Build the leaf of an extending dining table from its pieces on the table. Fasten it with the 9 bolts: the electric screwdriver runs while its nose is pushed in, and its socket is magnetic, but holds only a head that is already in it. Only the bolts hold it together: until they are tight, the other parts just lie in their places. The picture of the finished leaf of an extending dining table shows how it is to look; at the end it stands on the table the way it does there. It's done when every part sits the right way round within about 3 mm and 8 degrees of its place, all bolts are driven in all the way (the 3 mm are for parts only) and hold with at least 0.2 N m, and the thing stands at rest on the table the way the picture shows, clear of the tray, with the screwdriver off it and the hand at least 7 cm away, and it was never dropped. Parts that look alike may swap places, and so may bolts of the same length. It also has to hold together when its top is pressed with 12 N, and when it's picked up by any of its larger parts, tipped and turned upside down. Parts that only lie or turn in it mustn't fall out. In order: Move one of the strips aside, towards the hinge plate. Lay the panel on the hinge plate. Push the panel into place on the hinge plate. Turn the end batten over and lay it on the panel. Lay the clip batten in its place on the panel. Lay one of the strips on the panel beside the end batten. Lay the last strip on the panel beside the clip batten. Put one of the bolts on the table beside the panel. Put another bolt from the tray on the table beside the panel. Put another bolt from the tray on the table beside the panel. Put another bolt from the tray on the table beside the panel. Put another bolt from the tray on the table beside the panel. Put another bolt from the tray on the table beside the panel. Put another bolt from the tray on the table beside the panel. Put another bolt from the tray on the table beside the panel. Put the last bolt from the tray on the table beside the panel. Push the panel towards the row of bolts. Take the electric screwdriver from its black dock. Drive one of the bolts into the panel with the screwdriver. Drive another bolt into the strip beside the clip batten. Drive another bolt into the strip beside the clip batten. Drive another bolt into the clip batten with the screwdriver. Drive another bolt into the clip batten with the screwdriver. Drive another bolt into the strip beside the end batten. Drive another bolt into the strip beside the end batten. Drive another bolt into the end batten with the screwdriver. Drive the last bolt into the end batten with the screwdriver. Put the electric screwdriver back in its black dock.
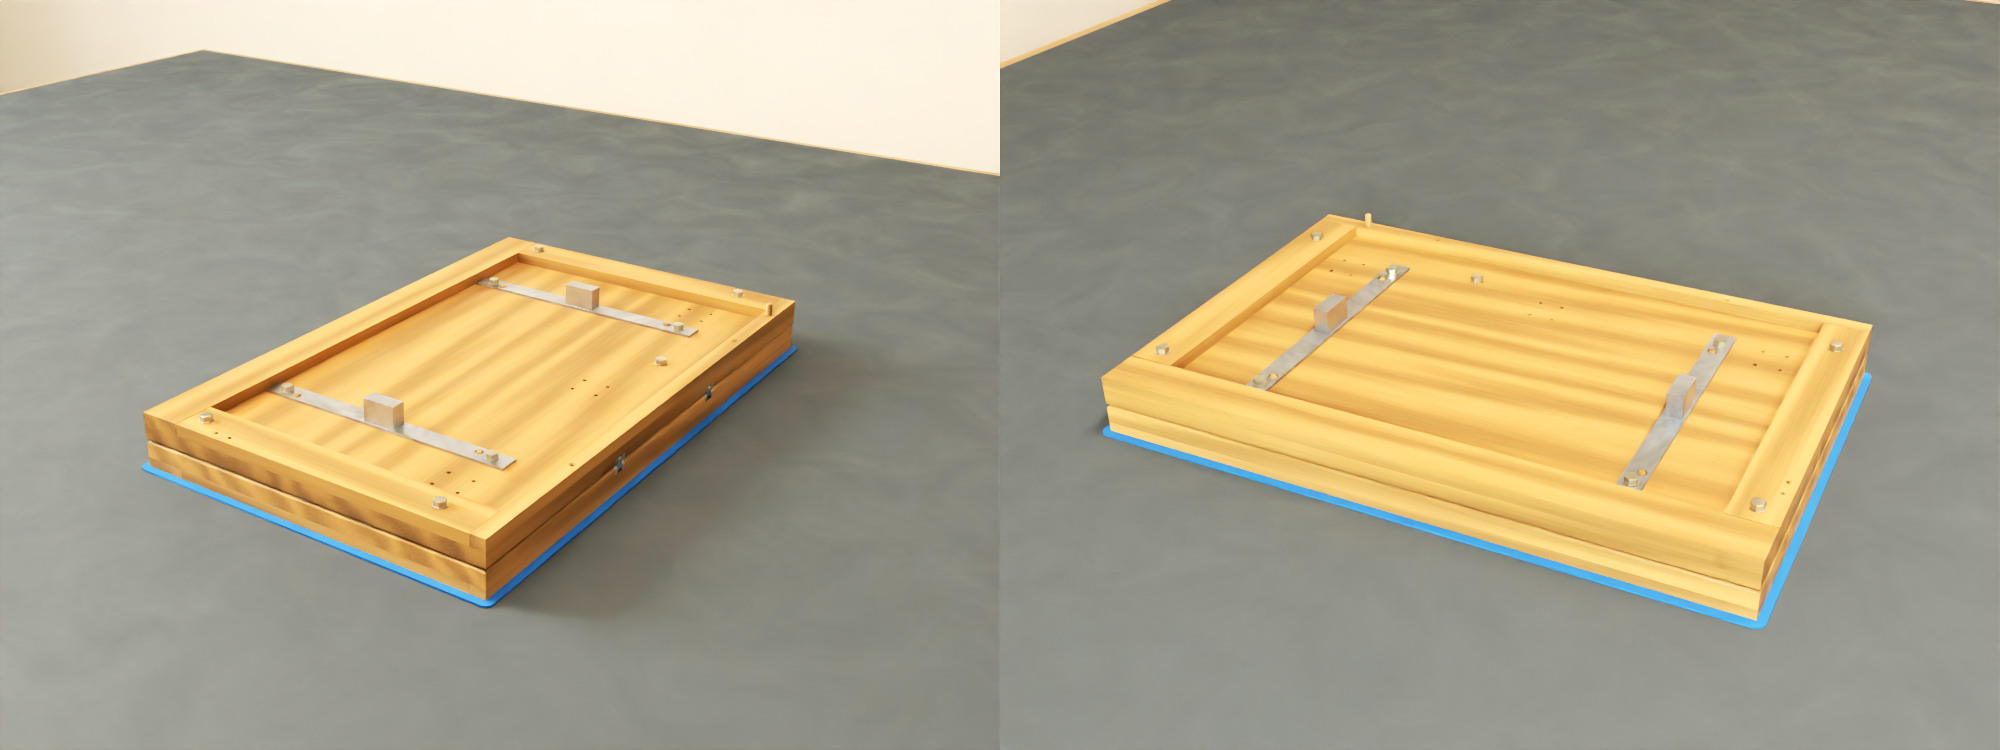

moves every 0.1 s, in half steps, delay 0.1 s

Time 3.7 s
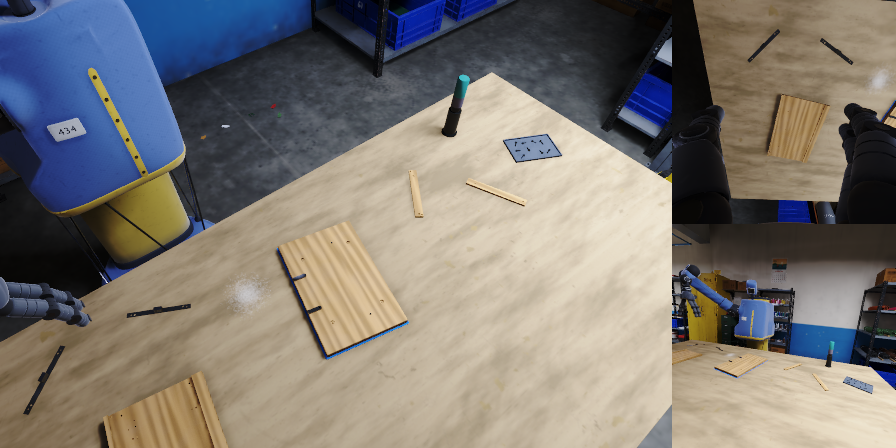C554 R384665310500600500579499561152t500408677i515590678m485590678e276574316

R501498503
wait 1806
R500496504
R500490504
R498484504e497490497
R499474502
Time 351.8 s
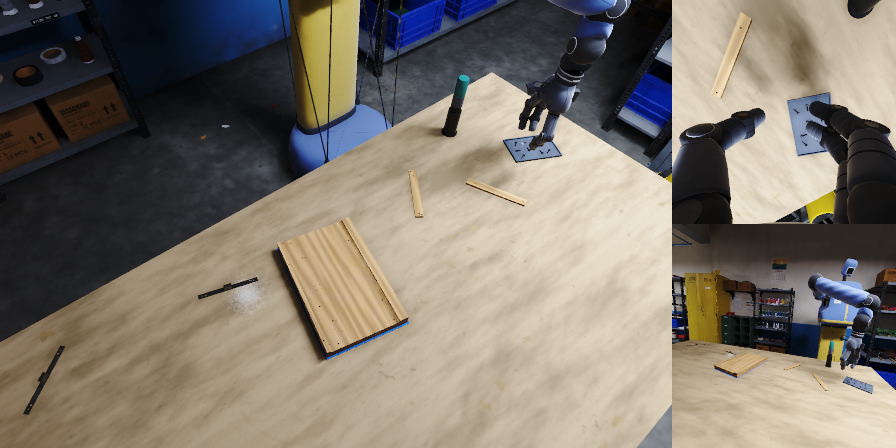C554 R636713479488599499510502599038t500473673i515533676m485533676e547585499

R439492480501534498500t500509495i500490496m500490496e440504467
R423492471502542496500i500495497m500495497e423492462
R411494470500548496500i500497497m500497497e414484461
R406494471500550496500t500501497i500499497m500499497
R406498471500552496500
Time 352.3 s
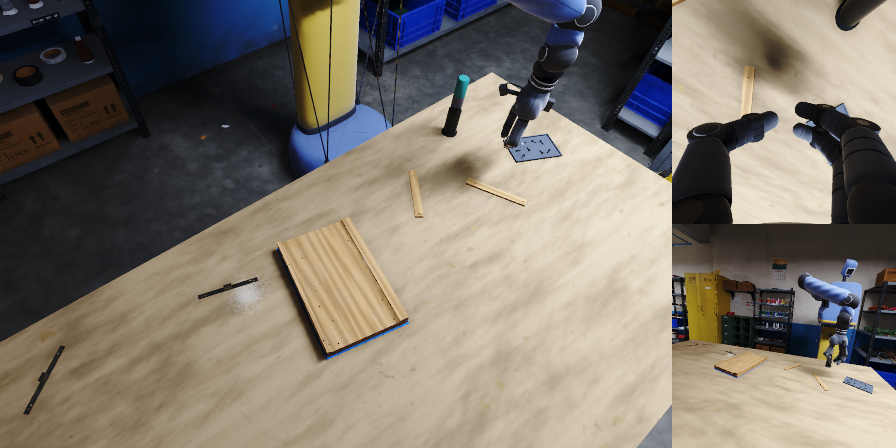C554 R616711471492600503547501588018t500482668i515523671m485522671e525581489

R404506470499552497500t500500498i500500498m500500498e400520470
R406500466499552497500t500500498i500500498m500500498
R407502469499550497500t500500498i500500498m500500498
R402514471499550497500t500500498i500500498m500500498
R407506469497552497500t500480503i500504491m500504491e402516486
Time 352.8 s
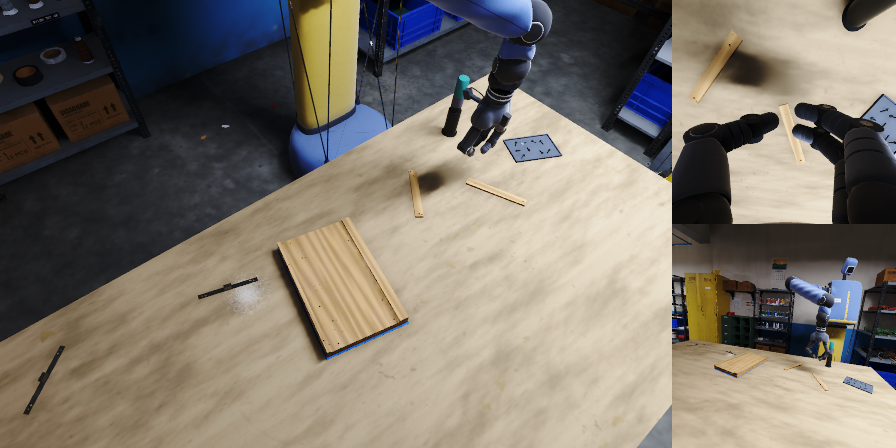C554 R594714464496600504579500561017t500482664i515522668m485522668e502585483

R410506468496550498500t500489497i500504493m500504493
R411508468496550498500t500493495i500503494m500503494
R411516470496550498500i500502498m500502498
R417522471496546498500t500502496
R428528475496540498500e441522502
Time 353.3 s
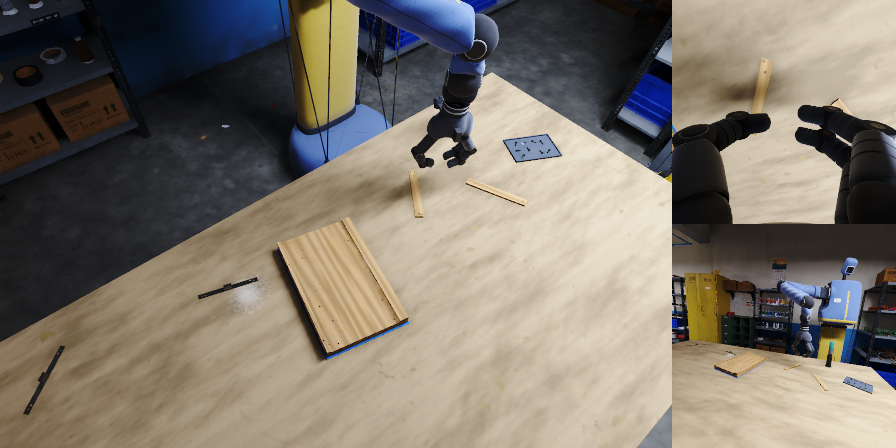C554 R570717454500600502598500519030t500473660i515525660m485525660e476589481

R452544485498528499500
R474558494497516501500
R489554500e501546503
R497536503
R498516504500500500500
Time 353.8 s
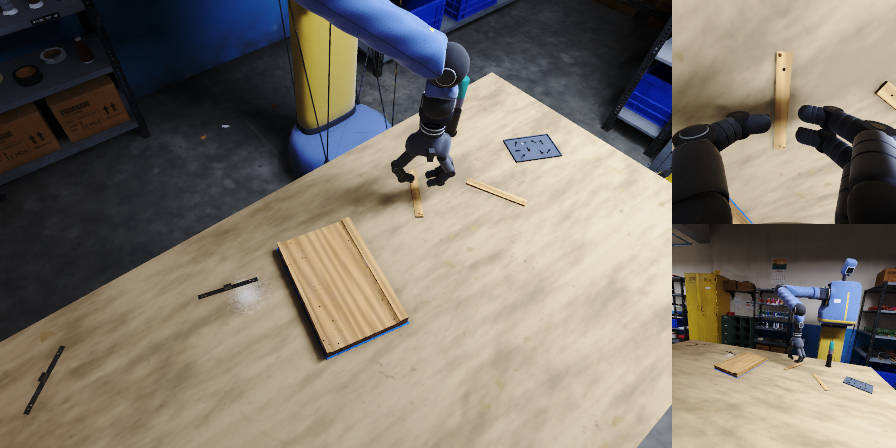C554 R560731451500600500600500501030t500473658i515526660m485526660e468596481

hold
hold
hold
hold
hold
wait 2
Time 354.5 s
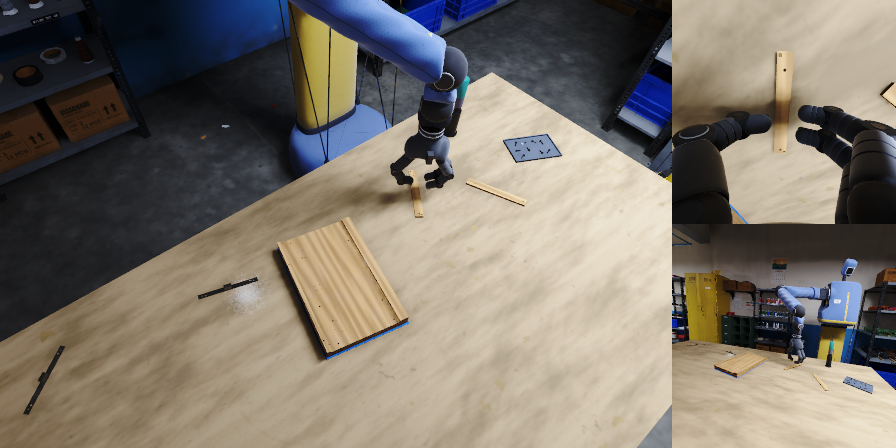C554 R560732451500600500600500501030t500473658i515526660m485526660e467599481

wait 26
R499498502
R499502502
R499508502
R499514502
R498520499
R498522499
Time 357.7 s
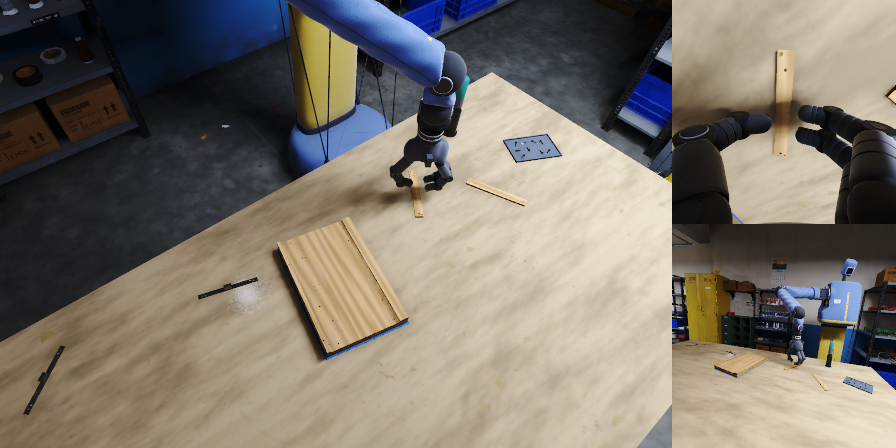C554 R560735451500600500600500501030t500473658i515526660m485526660e468600482

R498520499
R499514502
R499508502
hold
hold
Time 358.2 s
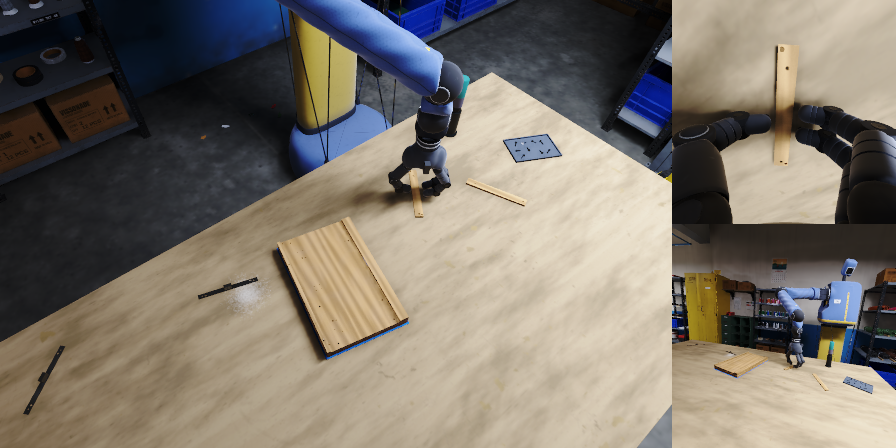C554 R560739450500600500600500501030t500473658i515526660m485526660e469603482

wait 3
R501500503
R501502503
R500506504
R499506502
R499506502
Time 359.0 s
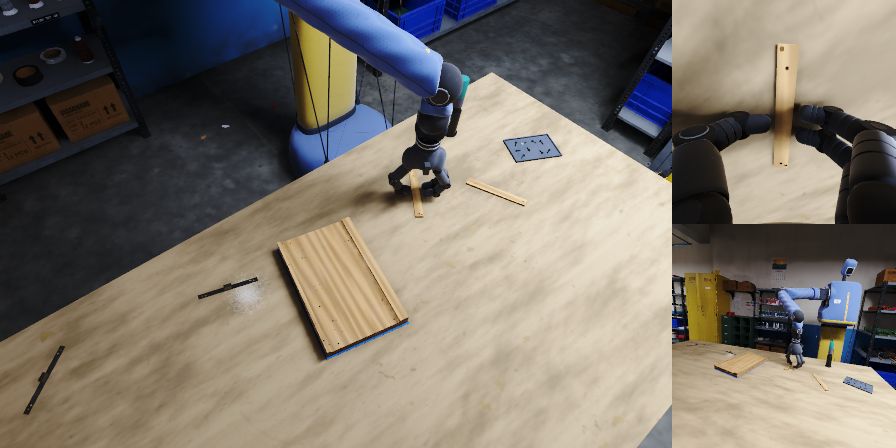C554 R560741450500600500600500501030t500473658i515526660m485526660e469604482

R499504502
R501502503
R499496502
hold
hold
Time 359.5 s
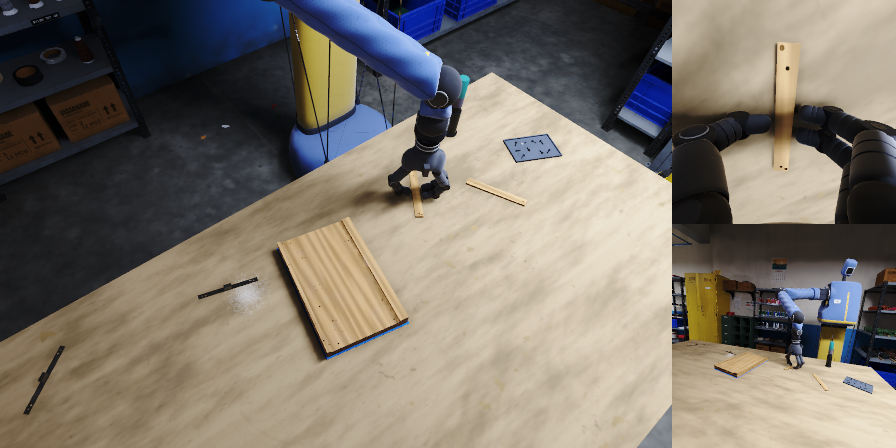C554 R560742450500600500600500501030t500473658i515525660m485525660e469604482

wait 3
R501496503
R501494503t500502500i500499500m500499500
R501492503t500502499i500498499m500498499
Rt500502499
Rt500502499i500498499m500498499
hold
hold
Rt500501500i500499500m500499500
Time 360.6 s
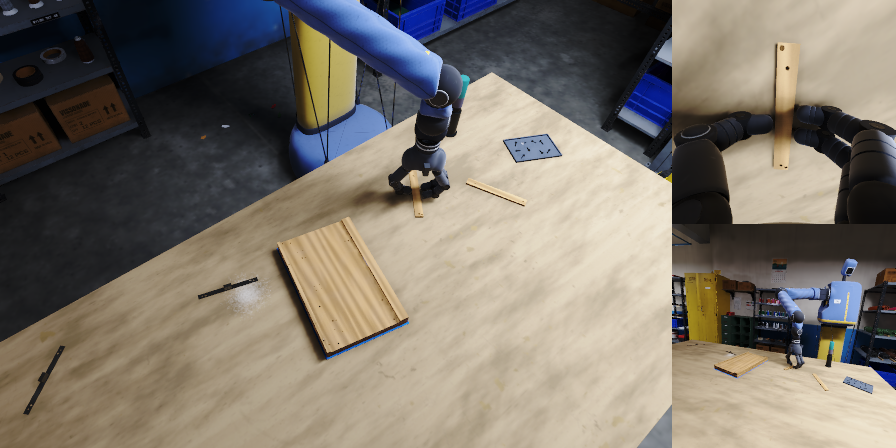C554 R560741450500600500600500501023t500477657i515522659m485522659e469604482

Ri500499500m500499500
Rt500501500
Rt500501500i500499500m500499500
Rt500501500i500499500m500499500
Rt500501500i500498500m500499500
Rt500501500m500499500
Rt500501500m500499500
Rt500502500m500498500
Ri500499500
hold
Ri500499500m500499500
Rt500501499i500499500
Ri500499500m500499500
Rt500501500i500499500
hold
Ri500499500m500499500
Rt500501500
Ri500499500
Rt500501500m500499501
hold
Rt500502500i500499500
Ri500498500m500498499
hold
Rm500498499
Rt500502499
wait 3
R500496504
hold
hold
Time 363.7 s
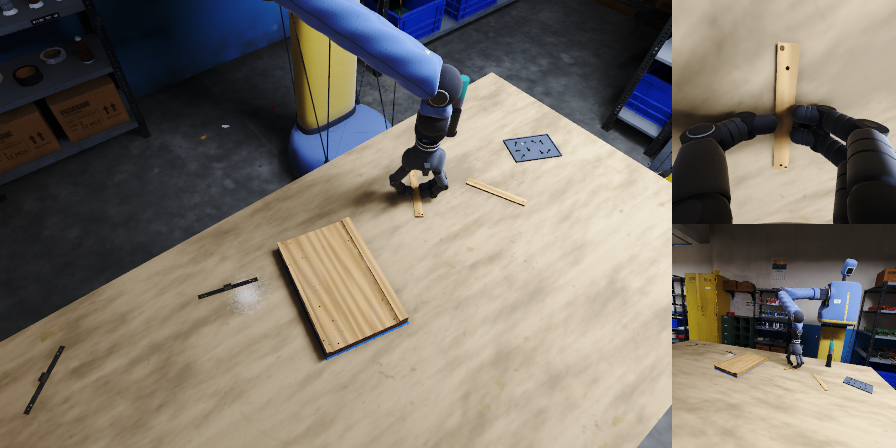C554 R560741450500600500600500501015t500481658i515518659m485518659e469604482

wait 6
R500494500
R500490500
R501486503
R498482504
R494476504500498500500
R486470507500494500500
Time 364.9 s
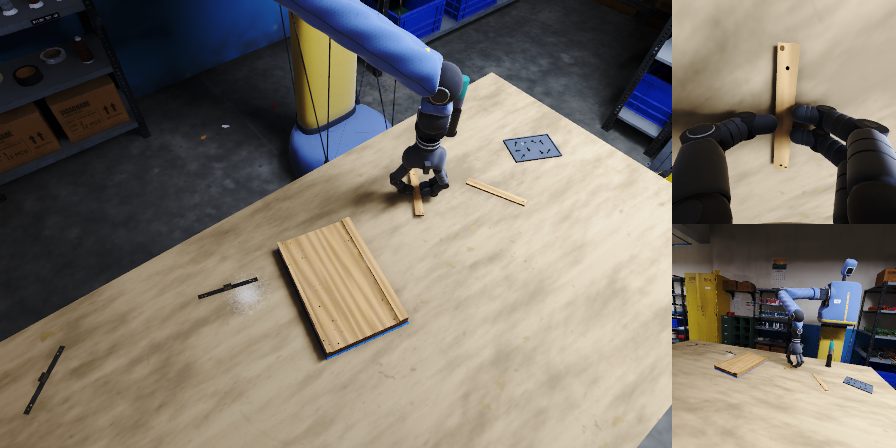C554 R560739450500600500600500501015t500481658i515518659m485518659e468603482

R476468512500490500500
R459470516500488500500
R444472520500482500500
R434474525500478500500
R430480530500476500500e433480510
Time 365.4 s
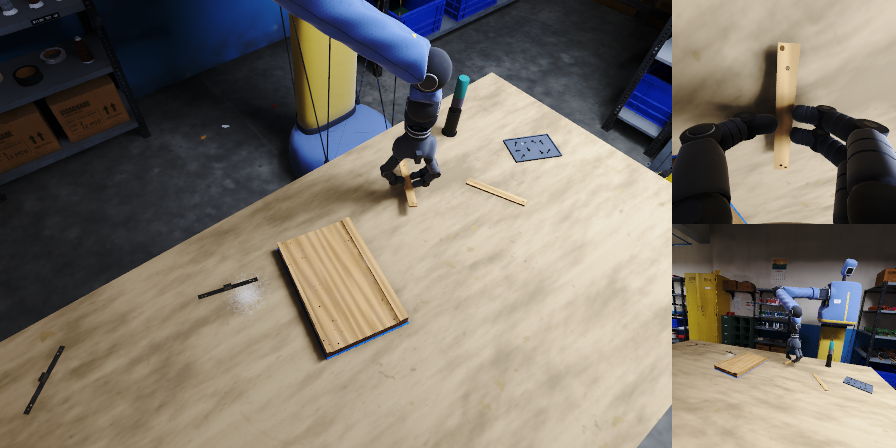C554 R550732453500600500599500513015t500481658i515518659m485518659e454598483

R426486533502476501500
R424488534502474501500
R420492532502474501500
R421498530500474500500
R423502529500474500500
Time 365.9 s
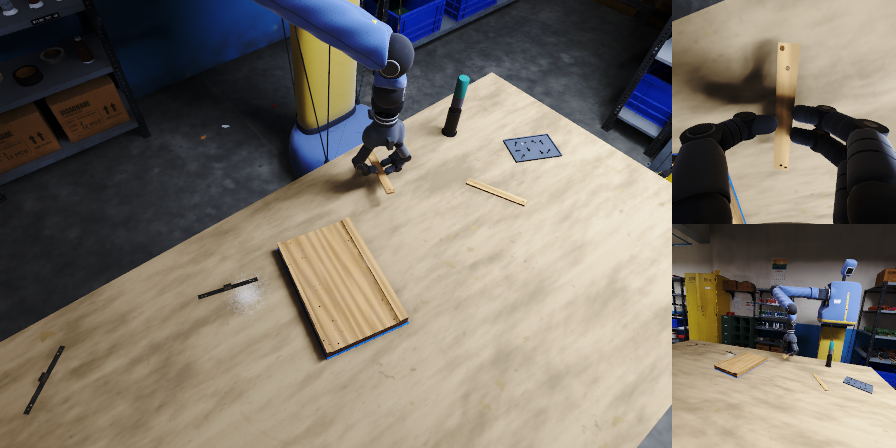C554 R532729461500600500594500533015t500481658i515518659m485518659e438594487

R423506529501474503500e437494522
R426510528501476503500
R431512526500478500500
R441516523500480500500
R453520520502484501500
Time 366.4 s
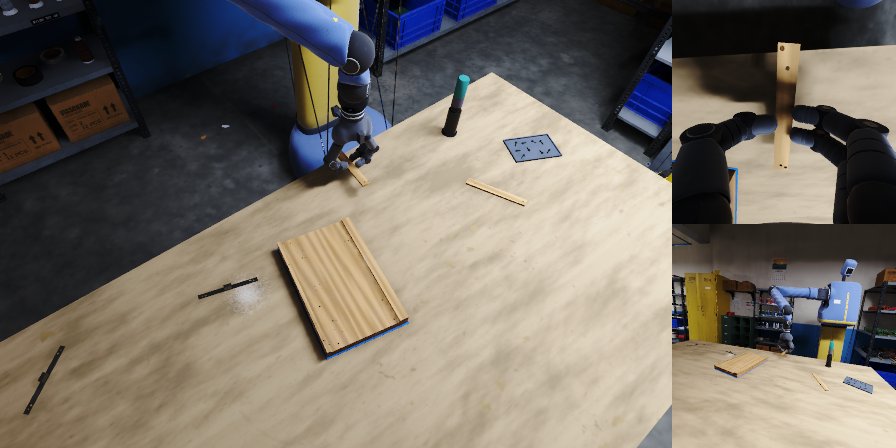C554 R510732468500600500583500555015t500481658i515518659m485518659e418594494

R468520515502490501500
R481518510500494500500
R489514506
R496508505e503500499
R499504502
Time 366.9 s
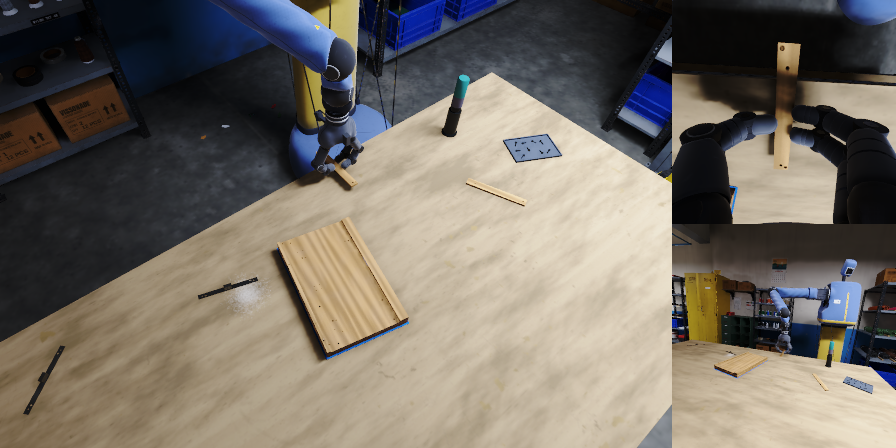C554 R504738471500600500579500561015t500481658i515518659m485518659e415595496

hold
R501498503
Ri500498500
hold
hold
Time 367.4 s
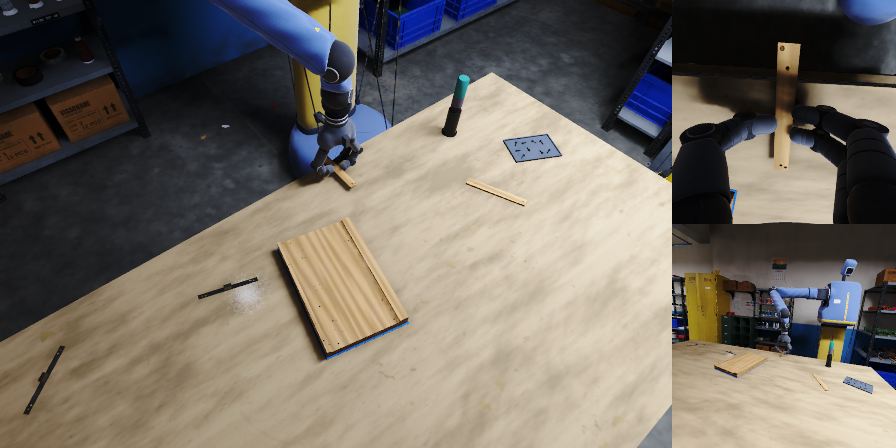C554 R504738471500600500579500561015t500481658i515518659m485518659e415595496

Rt500503499
Rm500498499
hold
Ri500498499m500497499
hold
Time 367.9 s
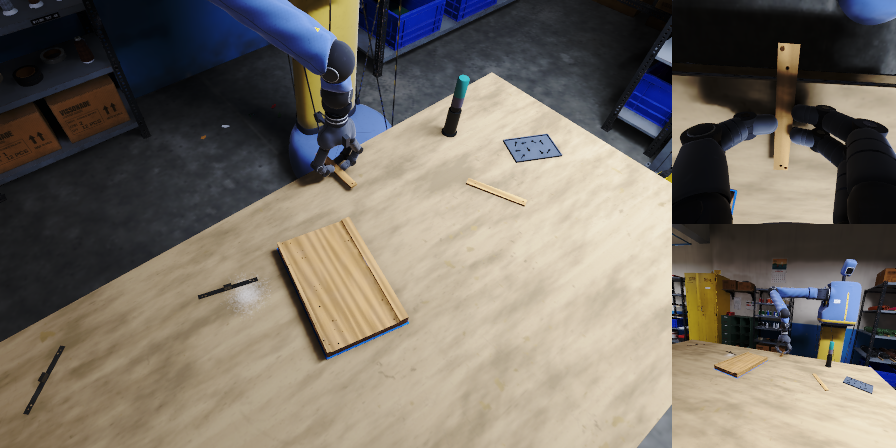C554 R504738471500600500579500561014t500481658i515518660m485518659e415595496

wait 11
Ri500497499
hold
hold
hold
Rm500498500
hold
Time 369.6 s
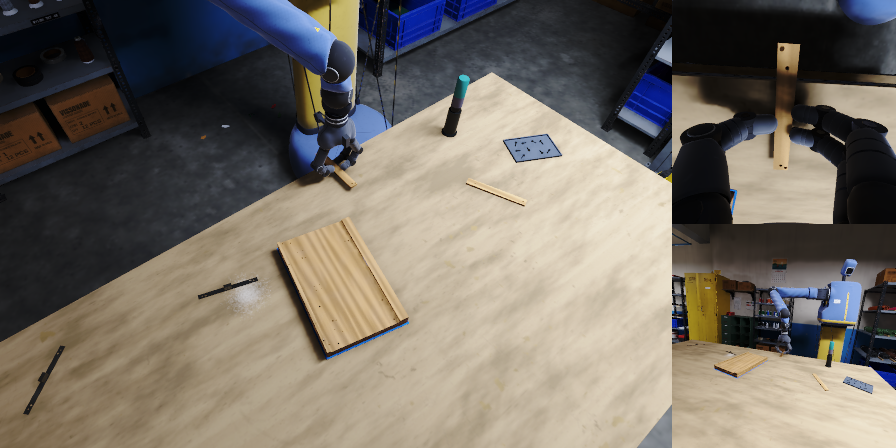C554 R504738471500600500579500561014t500481659i515518660m485518660e415595496

hold
hold
Rm500497499
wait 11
R501498503
R503500503
R505502504
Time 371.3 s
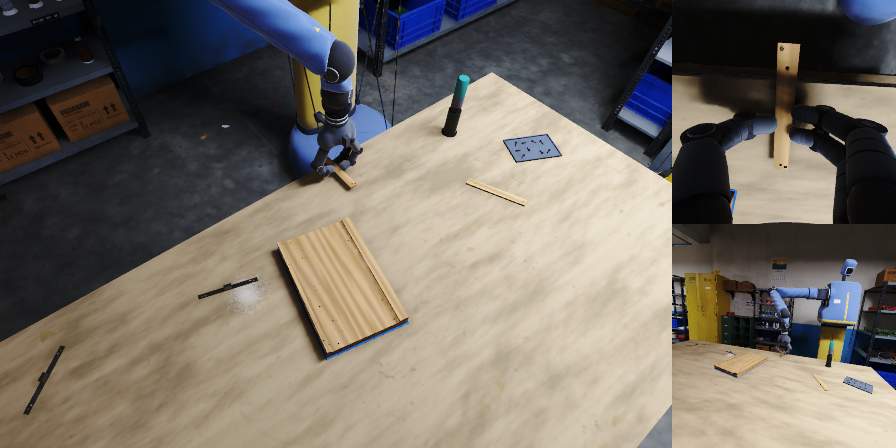C554 R504738471500600500579500561014t500481659i515518660m485518660e416595495

R505504504
R503504503
R503504503
R501504503
R501502503
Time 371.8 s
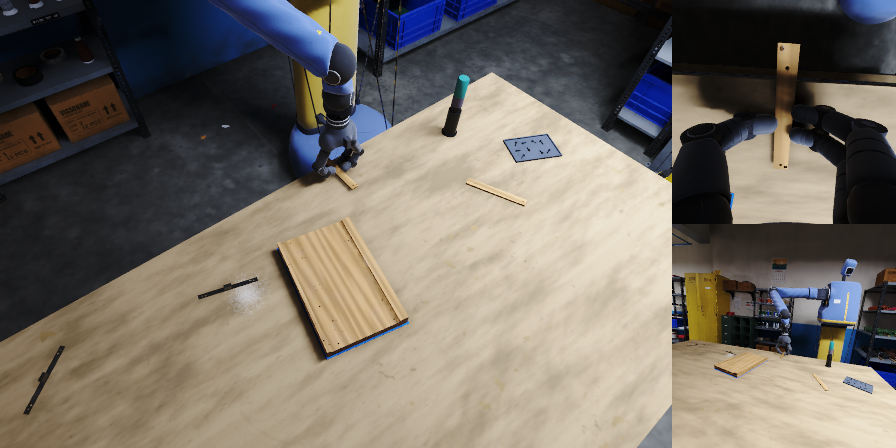C554 R505740471500600500579500561014t500481659i515518660m485518660e417596495

R500502504
R500502504
R501496503
hold
hold
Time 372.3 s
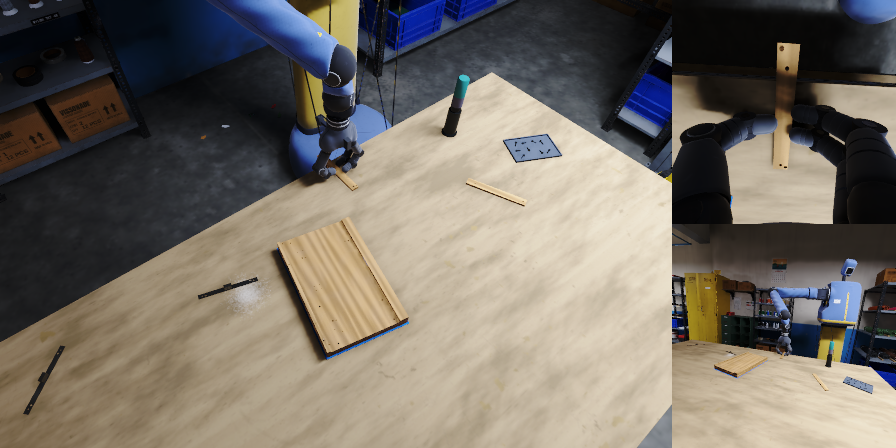C554 R505741471500600500579500561014t500481659i515517660m485517660e417596495

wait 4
Rt500502499i500499499m500499499
Rt500499500i500499500m500499500
Rt500498500i500502500m500502500
Rt500497500i500503500m500503500
Rt500496500i500505500m500505500
Rt500494500i500506500m500506500
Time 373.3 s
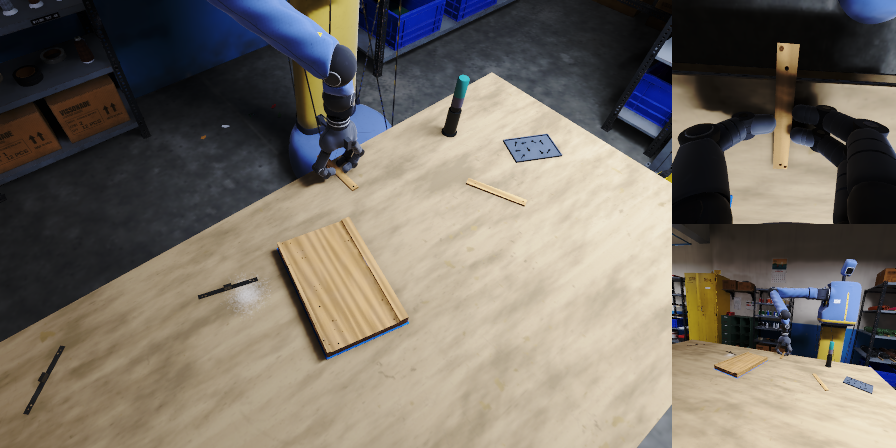C554 R505741471500600500579500561018t500478659i515519660m485519660e417596495

Ri500505500m500505500
Rt500497500
hold
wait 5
R498494504
R498486504
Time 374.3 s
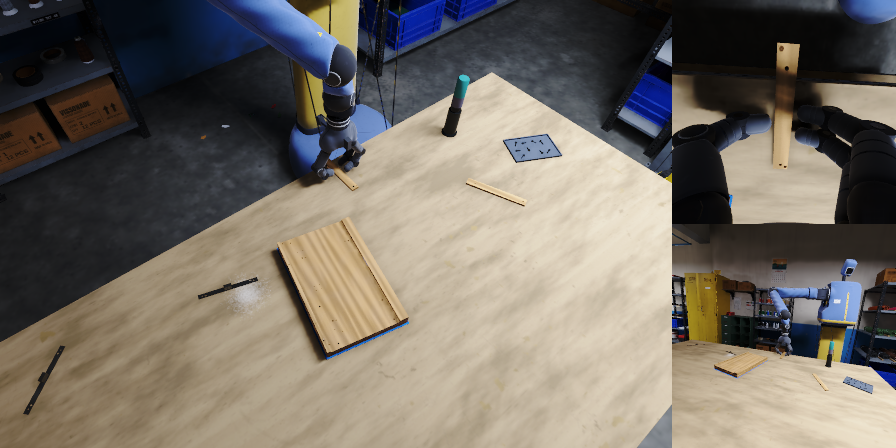C554 R505741471500600500579500561029t500473659i515525660m485525660e417596495

R500476504
R501466503
R501464503
R499472502
R499482502
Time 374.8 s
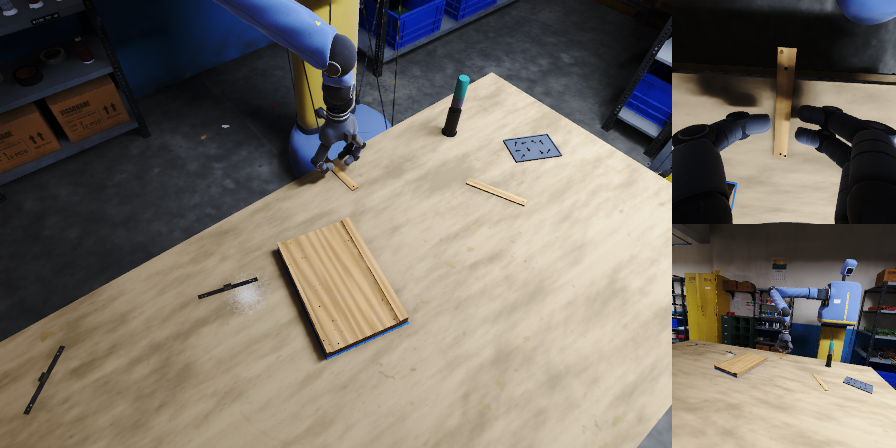C554 R505734471500600500579500561029t500473659i515525660m485525660e415594496

hold
hold
hold
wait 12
R501496503
R501488503
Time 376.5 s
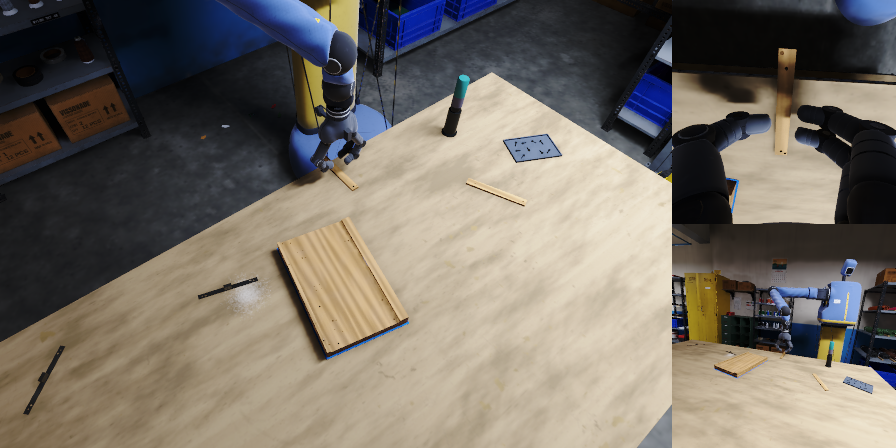C554 R505733471500600500579500561029t500473659i515525660m485525660e414594496

R501480503
R500468504500504500500
R498460506500514500500t500499500i500501500m500501500
R493466508500534500500
R488478513500552500500t500498500i500502500m500502500e484494508
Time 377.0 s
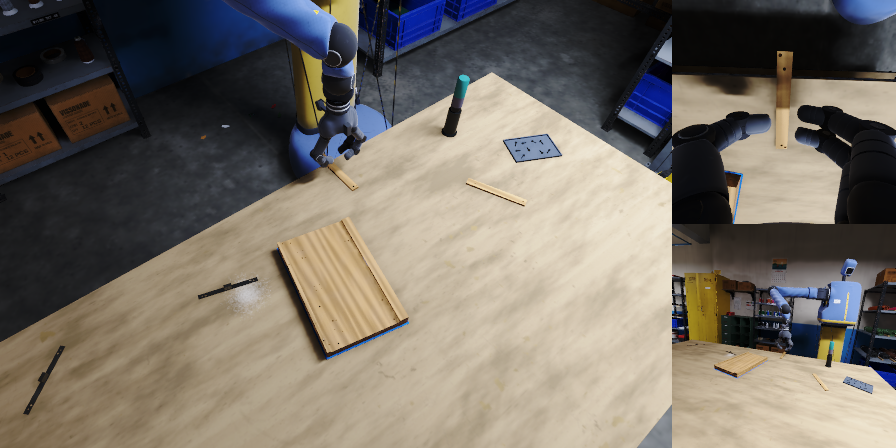C554 R505728471500600500582500558029t500473659i515525660m485525660e412592497

R487488516500564500500i500502500m500502500
R487490516499570502500
R485494520499572502500
R485494520500572500500
R484494517500572500500e483500510
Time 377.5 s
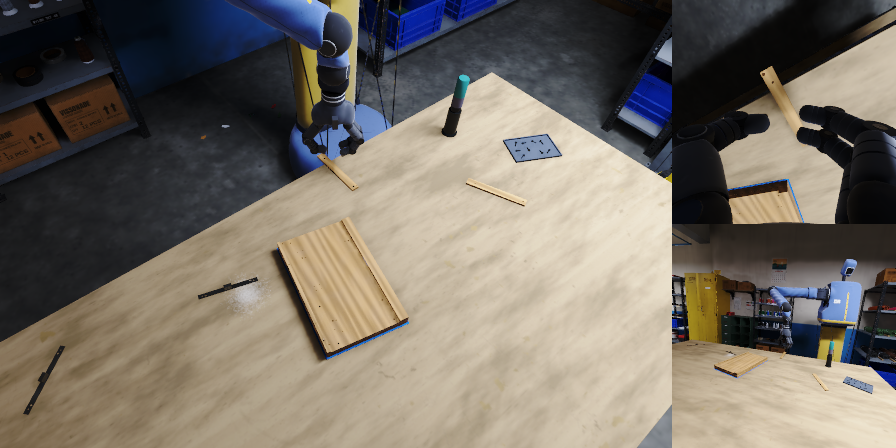C554 R501725475500600500600500498033t500471659i515527660m485527660e406592500

R487494516500572500500
R487494516500572500500
R484496517500572500500
R484494517500574500500
R484494517500574500500
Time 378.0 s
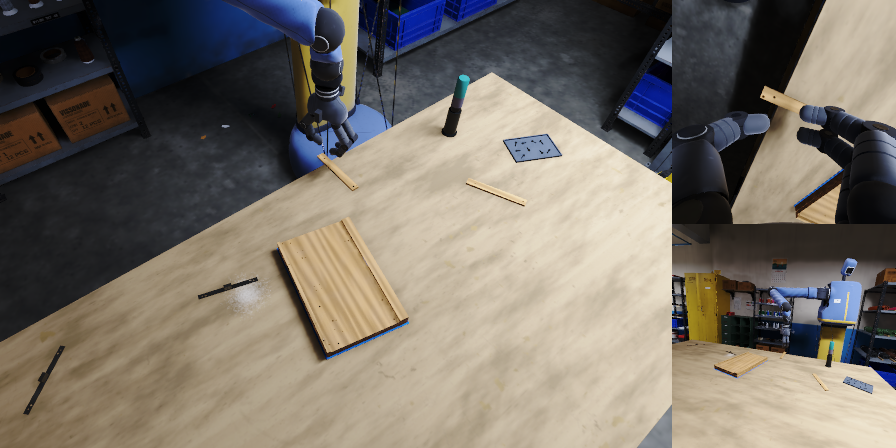C554 R497724479500600500577500437033t500471659i515527660m485527660e402593503

R486494518500572500500e482498512
R484494517500572500500
R486494518500568500500
R487496516500562500500
R493494512500546500500
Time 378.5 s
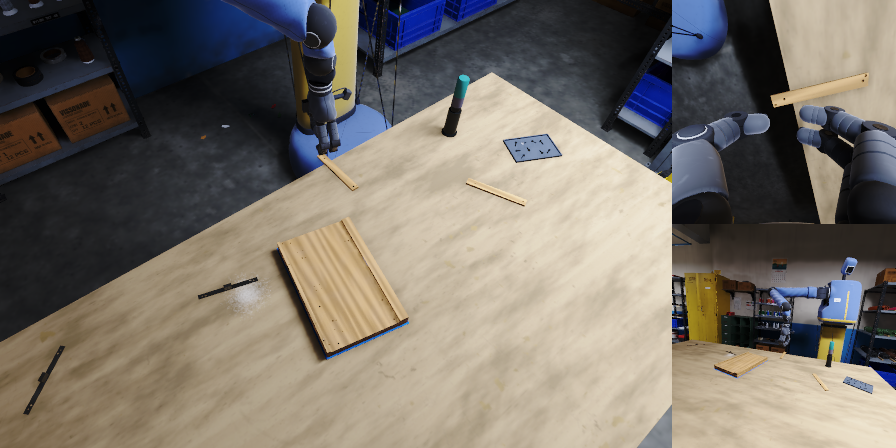C554 R493724482500600500529500404033t500471659i515527660m485527660e398593506

R494496510500528500500
R497496507500514500500
hold
hold
hold
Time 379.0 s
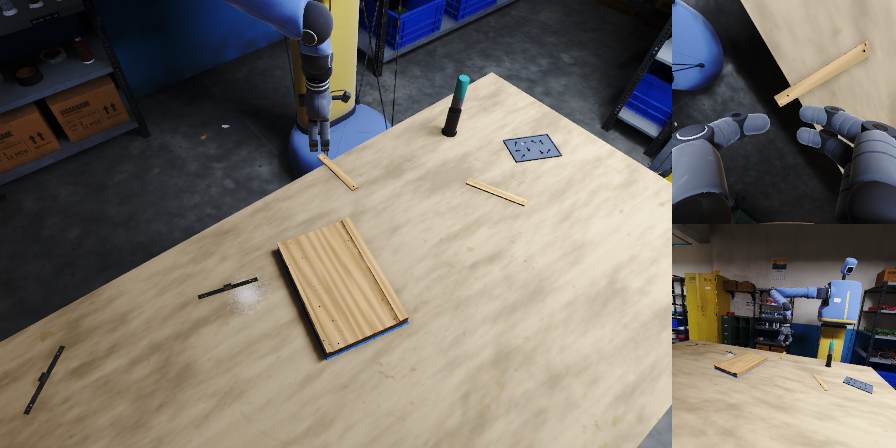C554 R492723484500600500505500400033t500471659i515527660m485527660e396593507

hold
Rt500494507i500506506m500506506
Rt500477517i500524516m500524516
Rt500453520i500547519m500547519
Rt500445511i500553512m500553512
Rt500460502i500536503m500536503
Rt500479497
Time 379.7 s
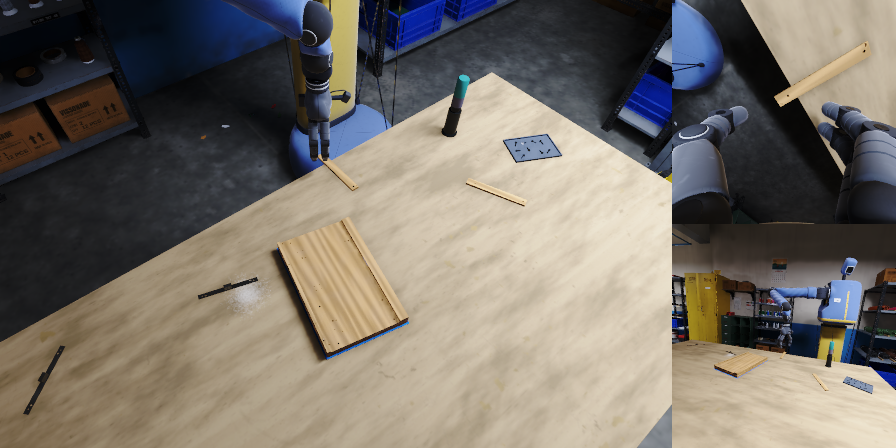C554 R492723484500600500505500400118t500429680i515569680m485569680e396593507

Ri500509498m500509498
hold
hold
hold
hold
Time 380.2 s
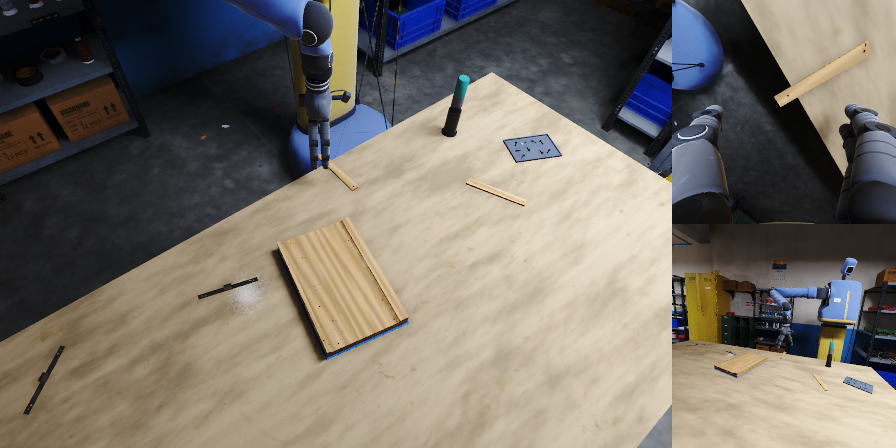C554 R492723484500600500505500400152t500408677i515591678m485591678e396593507

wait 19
R500496504498500499500t500502501i500498501m500498501
R500498506495500496500t500509504i500492503m500492503
R496500509490500492500t500517506i500486505m500486505
R491502511486500488500t500527507i500479506m500479506
R489502517480500485500t500521504i500484504m500484504
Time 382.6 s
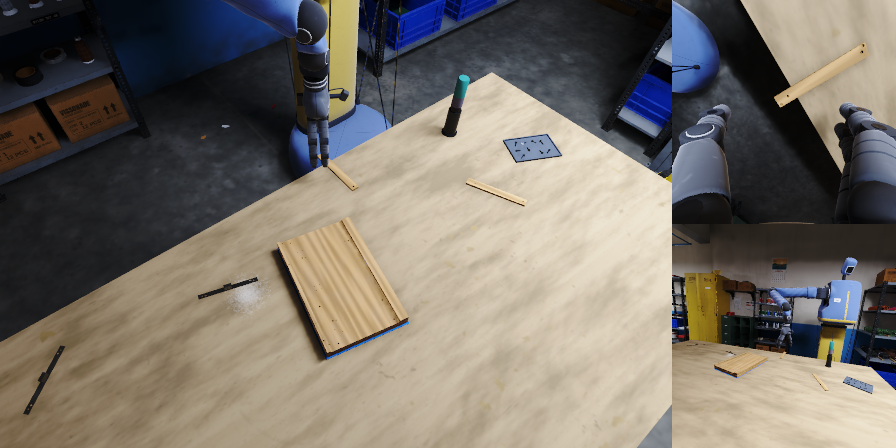C554 R491724485503600496505496400140t500419681i515582681m485582681e393593509

R490504520477500482500t500520503i500484503m500484503
R490504520476500479500t500507500i500494500m500494500
R490504520476500479500t500510499i500491500m500491500
R488504519476500479500t500503497i500496498m500497498
R490506520476500479500t500511496i500490498m500491498
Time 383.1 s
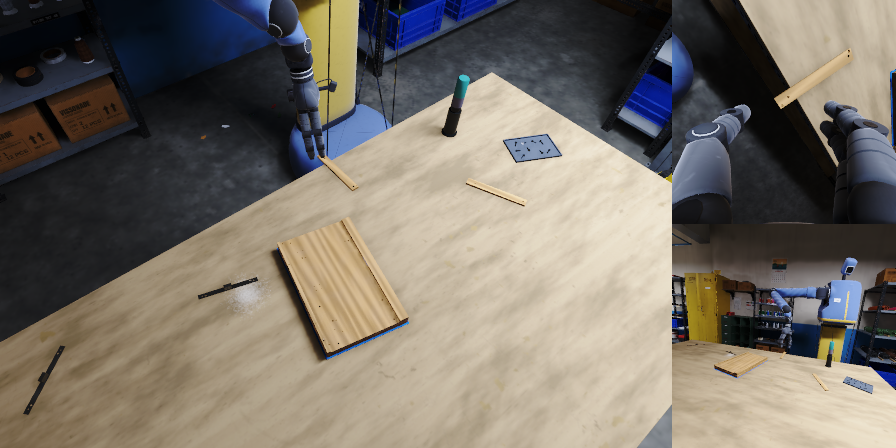C554 R489725488518595476503475403097t500443684i515563684m485563684e379591521

R490504520476500479500t500506496i500494497m500494497
R489504521476500479500t500514495i500487497m500487497
R488506519474500479500t500509495i500490496m500489496
R488506519474500479500t500517494i500483496m500483496
R489508517474500479500t500523493i500475494m500475494
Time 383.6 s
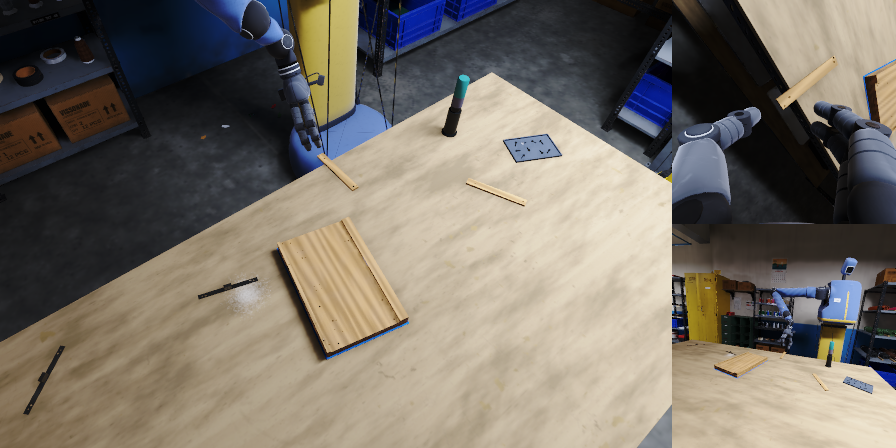C554 R487727492533584457497456410066t500458677i515547680m485548680e368588533

R488510513474500479500t500526492i500473494m500473494
R489514511473500481500t500523492i500475494m500475494
R493516508473500481500t500513497i500485497m500485497
R496520505472500478500t500511498i500487498m500487498
R497522503470500477500t500509499i500490499m500490499
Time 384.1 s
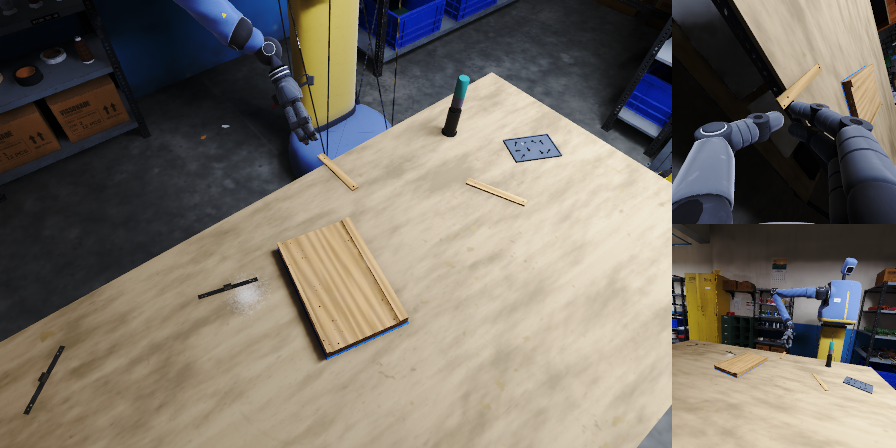C554 R485730494546567441488439422004t500489668i515515672m485515672e368591533

R498524506469500476500t500484509i500511506m500510506e564584444
R498528506467502476500t500481509m500514506
R500530504463502474500
R500528506467502476500
R502518505475502481500
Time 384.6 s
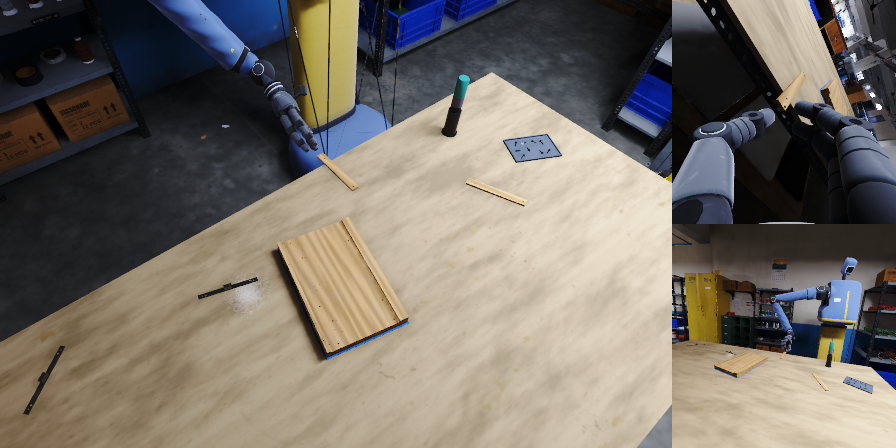C554 R484737494558536427473424442026t500475677i515524678m485524678e387618520

R501510503483502489500
R505508504488502493500e517550505
R505508504490502494500e499544519
R502506505490500492500e488542530
R499506502490500492500e484538534
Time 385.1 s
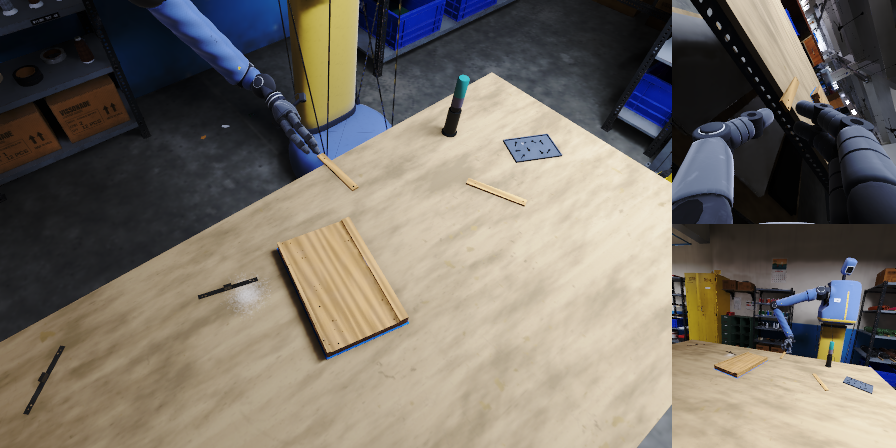C554 R485740494560523423466420450027t500474677i515524678m485524678e390631523

R501506503490500494500e483538536
R501506503490500494500e482540538
R503506497490500494500e485540537
R509508489489500491500e494542532
R515506480490500492500e498536525
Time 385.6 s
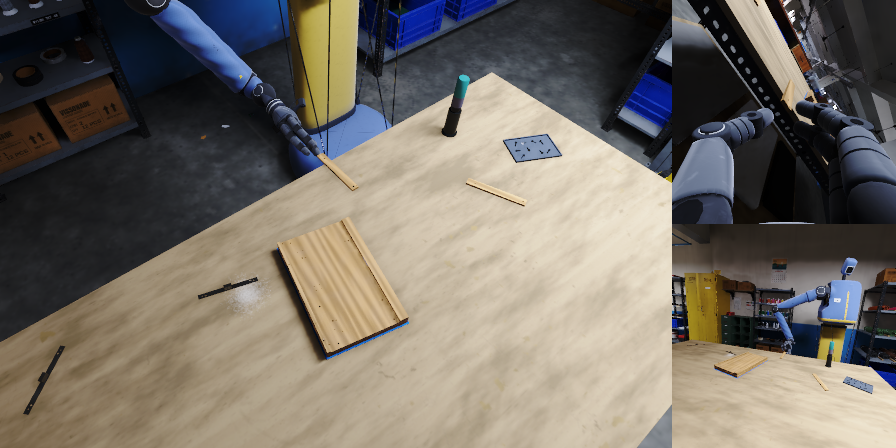C554 R486742493561513422462418457027t500474677i515524678m485524678e386639530

R518502477e497522518
R521496474e492510514
R523494475e490504513
R519494480
R514496486e494502510
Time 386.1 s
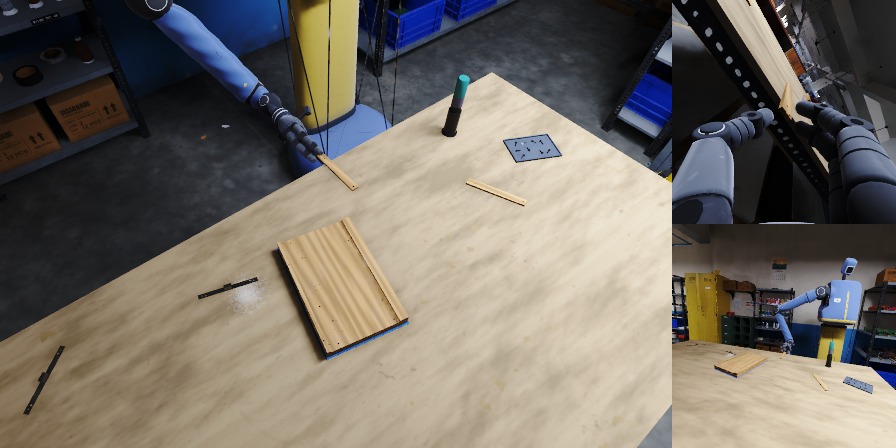C554 R491742487561508421459418460027t500474677i515524678m485524678e385644535

R507496492
R503496499
hold
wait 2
Rt500503500i500497500m500498500
Rt500505500i500495500m500495500
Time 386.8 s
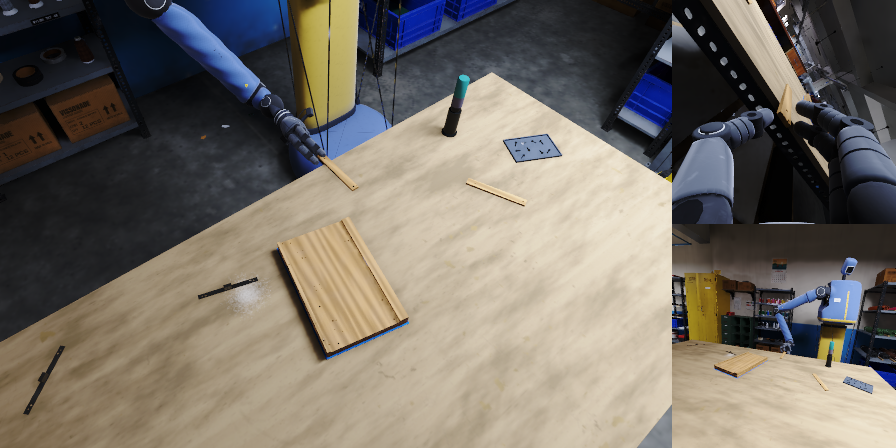C554 R492742485561509421459418459027t500474677i515524678m485524678e384644536

Rt500505500i500495500
Rt500505500i500494500m500495500
Rt500505500i500494500m500495500
Rt500505500i500494500m500495500
Rt500505500i500494500m500495500
